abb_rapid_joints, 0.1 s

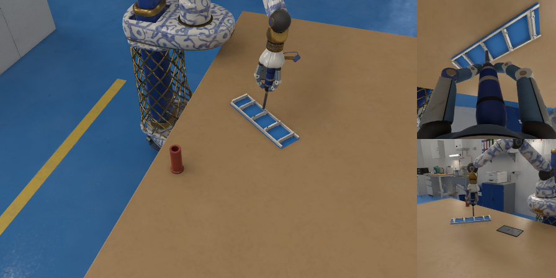R joints 21 45 -25 84 13 52 50, 478 -350 150, -5 -11 -99, -11 -99 12, 21, tips 0 -17 146, 19 13 146, -12 8 146. Torso joints 543. Base. Camera 670 -1548 1056, -24 67 -71, 94 33 -1
MoveAbsJ [20.8,45.5,-24.6,83.8,12.8,52.3,50.3], vmax, fine, tool0;
g_MoveTo 20.6;
Set_thumb [0.0,-17.2,145.7];
Set_index [18.9,12.7,146.4];
Set_middle [-12.3,8.4,146.1];
Set_torso [542.6];
Set_base [0.0,0.0,0.0];

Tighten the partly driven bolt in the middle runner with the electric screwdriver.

MoveAbsJ [25.6,45.3,-21.6,83.2,17.1,53.3,47.2], vmax, fine, tool0;
g_MoveTo 21.4;
Set_thumb [0.0,11.9,127.5];
Set_index [-18.1,-10.5,115.4];
Set_middle [22.4,-6.7,119.0];
Set_base [0.0,-0.2,0.0];
